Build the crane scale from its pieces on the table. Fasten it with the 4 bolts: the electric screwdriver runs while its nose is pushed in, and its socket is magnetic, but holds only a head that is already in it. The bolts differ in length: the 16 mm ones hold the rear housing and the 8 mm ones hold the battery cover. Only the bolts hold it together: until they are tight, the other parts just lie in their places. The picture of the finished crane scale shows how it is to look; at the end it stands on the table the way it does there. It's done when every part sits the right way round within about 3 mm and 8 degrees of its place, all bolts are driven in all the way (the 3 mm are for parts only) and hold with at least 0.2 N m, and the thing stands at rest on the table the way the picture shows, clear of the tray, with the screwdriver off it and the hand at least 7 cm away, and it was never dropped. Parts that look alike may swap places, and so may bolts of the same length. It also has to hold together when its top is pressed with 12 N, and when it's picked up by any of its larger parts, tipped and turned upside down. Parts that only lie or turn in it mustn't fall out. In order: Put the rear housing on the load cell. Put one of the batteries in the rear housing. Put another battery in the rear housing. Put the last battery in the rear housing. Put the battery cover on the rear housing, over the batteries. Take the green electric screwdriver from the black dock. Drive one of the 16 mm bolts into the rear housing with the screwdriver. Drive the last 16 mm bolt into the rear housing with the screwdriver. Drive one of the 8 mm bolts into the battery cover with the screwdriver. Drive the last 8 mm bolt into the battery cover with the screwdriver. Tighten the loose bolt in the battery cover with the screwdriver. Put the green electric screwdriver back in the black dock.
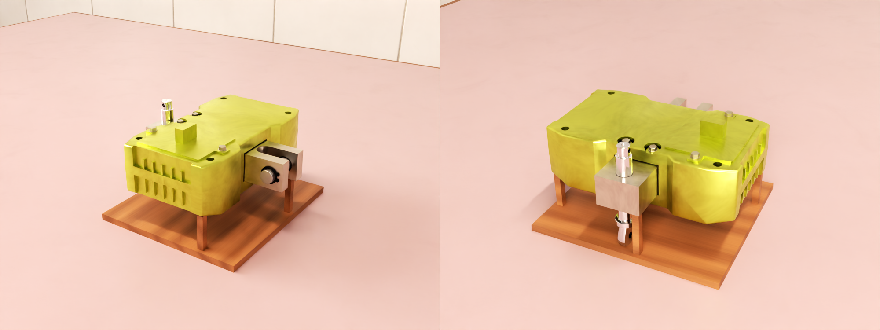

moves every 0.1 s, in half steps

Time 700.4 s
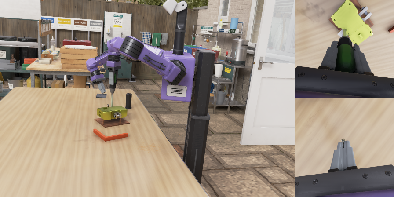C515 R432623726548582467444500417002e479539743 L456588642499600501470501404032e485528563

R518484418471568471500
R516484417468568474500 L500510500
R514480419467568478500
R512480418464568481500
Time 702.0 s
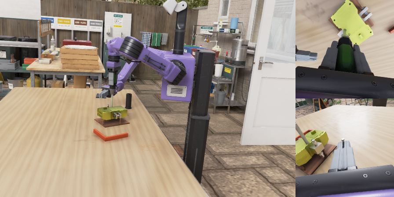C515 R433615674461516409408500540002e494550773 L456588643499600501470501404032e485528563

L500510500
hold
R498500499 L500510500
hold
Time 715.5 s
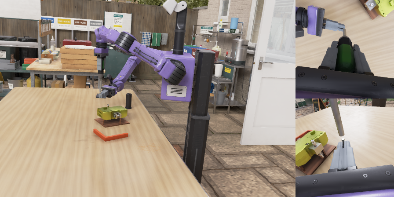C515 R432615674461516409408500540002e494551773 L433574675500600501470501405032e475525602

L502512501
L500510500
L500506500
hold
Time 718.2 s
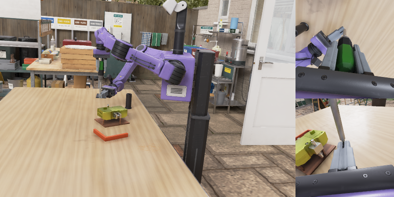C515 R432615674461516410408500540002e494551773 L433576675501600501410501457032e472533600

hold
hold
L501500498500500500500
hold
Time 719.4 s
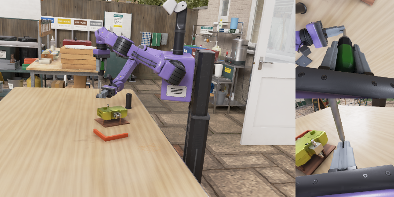C515 R432615674461516409408500540002e494551773 L433576675500600502434501425032e473529600

L502500501500454500500
L502500501500452500500
L502500501500452500500
L502498501500454500500e508488509
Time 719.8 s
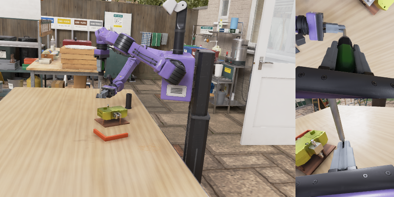C515 R432615674461516409408500540002e494551773 L433576675500600502459501409032e475526601

L499498502500454500500
L499500502500454500500
L498500499500454500500
L500500500500454500500
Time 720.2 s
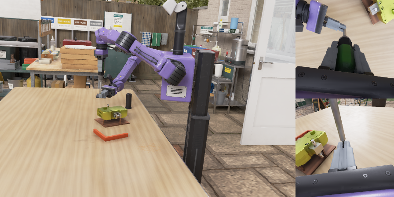C515 R432615674461516409408500540001e494551773 L433576675500600502488501401032e476524602

L502498499500454500500e505486504
L502500499498478499500
L502500499500516500500
L501502498498548499500
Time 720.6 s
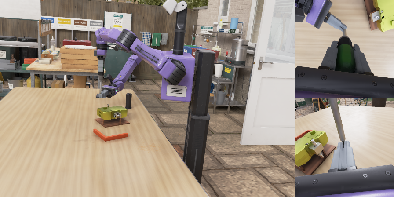C515 R432615674461516409408500540001e494551773 L433576675499600502502502400032e477522602

L501500498498562499500e487522494
L501500498498552499500
L501500498500530500500
hold
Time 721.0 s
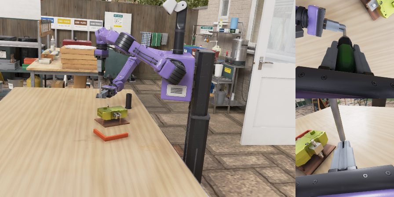C515 R432615674461516409408500540002e494550773 L433576675499600502471502404032e475525601

hold
hold
hold
hold
L501498498498508499500
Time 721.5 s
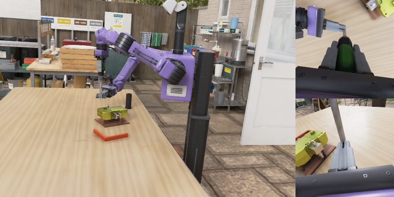C515 R432614674461516409408500540002e494551773 L433576675500600502470502405032e475526601

L501498498498520499500
L501498498498548499500
L501498498500576500500e489528497
L501498498500596500500
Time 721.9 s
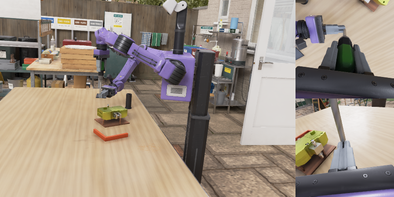C515 R432614674460516409408500540001e494551773 L433576675500600502440501420032e474528601

L501498498500600500500e485540495
L501498498498578501500
L502500499498544499500
hold
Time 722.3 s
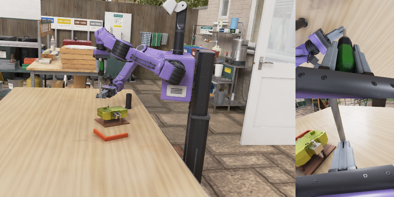C515 R432615674461516409408500540001e494551773 L433576675501600501412501452032e472533600

hold
hold
hold
R500500500500500500514
R500500500500500500513
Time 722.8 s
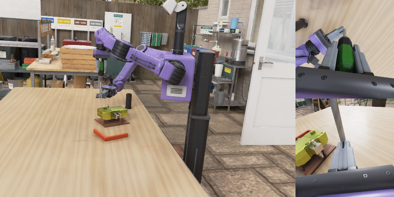C515 R432615674461516409408500540015e494551773 L433577675501600501412501452032e472533600

hold
L500496500
hold
hold
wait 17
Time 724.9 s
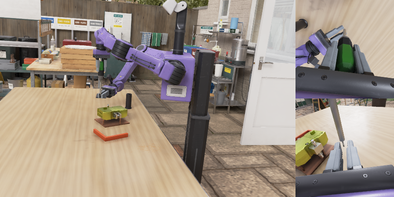C515 R432615674461516409408500540014e494551773 L433577675501600501412501452032e472533600

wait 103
R502500501
R508498515500498500500
R516496532502494501500
R522496546506478500500 L503482497500496500500
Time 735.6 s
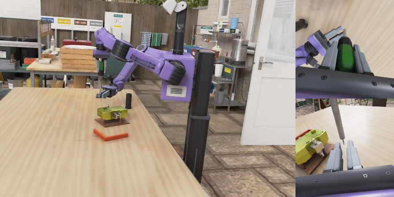C515 R433615676462516409408500539014e495550774 L433577675501600501412501452032e472533600

R526498552513456498500 L507462490500490500500
R525502556520436496500 L520452462501476502500
R525506557526426495495 L536458429502460501500e523462423
R522510559530424498500 L548476402500446500500
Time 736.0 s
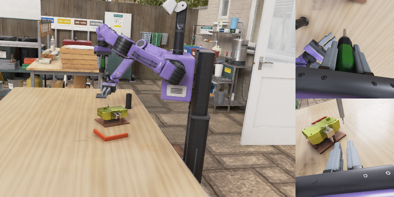C515 R438615686493525404400499507008e493540769 L436570670500600501419501441032e474528594

R520510558529424500500 L555492391501438498500
R517510561528422504500 L557510392499436498500e544482386
R515508563525422507500 L556524396499436498500
R511508562524422511500 L548538410499444498500
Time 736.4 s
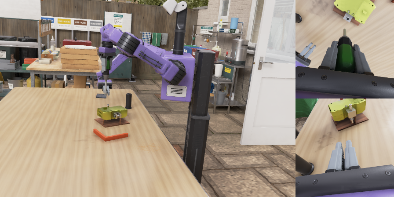C515 R442616697535541416408499461008e485540758 L446571650499600502447501415032e482524573

R508508559523424513500 L539548426501454498500
R506508558520424516500 L527548452500468500500
R503510559518424518500 L516544475498480499500e506520473
R501510561515422519500 L507528492498490499500
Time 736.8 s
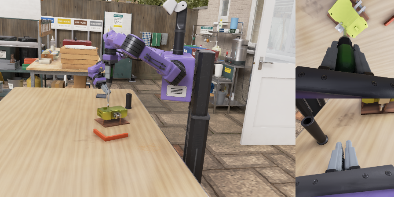C515 R444618708563555446436499423008e479545748 L451580639499600501468501405032e487526563

R498510562515422521500
R497508560512422524500
R495506557507422525500
R494506557505422526500
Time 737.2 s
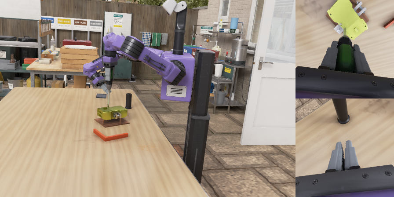C515 R444620719571568483478499402008e477544740 L451582639500600501470501405032e486527562

R490506555503424526500
R486506554499424525500
R484506554496424526500
R485506552493424525500
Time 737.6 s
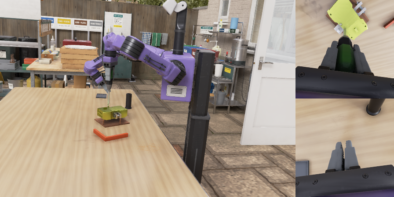C515 R442622730560579515525499403008e479538740 L451582639500600501470501405032e486527562

R485506550491424524500
R484506547487424521500e530468555
R482506547485424521500
R482506545482424520500
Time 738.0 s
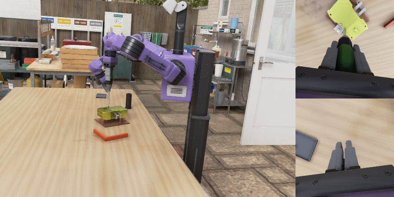C515 R439623739537587532567499426008e484531749 L451581639499600501470501405032e486527562

R483504543480426517500e545492580
R484504541479426515500
R484504539478426512500
R486506540477424508500
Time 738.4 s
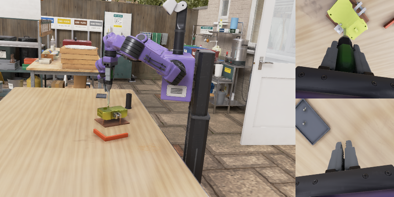C515 R435624747513594531593499465008e492531763 L451582639500600501470501405032e486527562

R489504538475424505500e555532581
R489504536474426503500
R491504537475426501500
R490504539476426497500
